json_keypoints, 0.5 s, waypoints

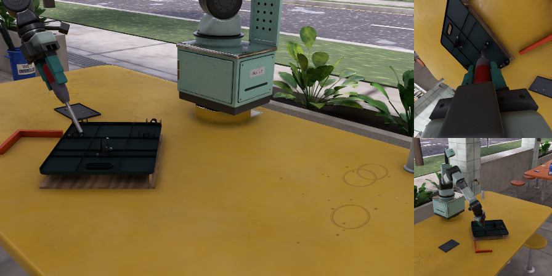R 516 -142 183, -10 49 -87, 10 -86 -50, 35. Camera 1030 854 479, -69 -61 -39, -67 74 2
{"arm": {"points": [527.3, -200.7, 287.0, 512.8, -118.1, 196.8, 518.5, -165.8, 169.2]}}

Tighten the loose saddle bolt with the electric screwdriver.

{"arm": {"points": [523.7, -181.9, 309.2, 513.3, -111.7, 209.9, 516.4, -152.8, 190.8]}}
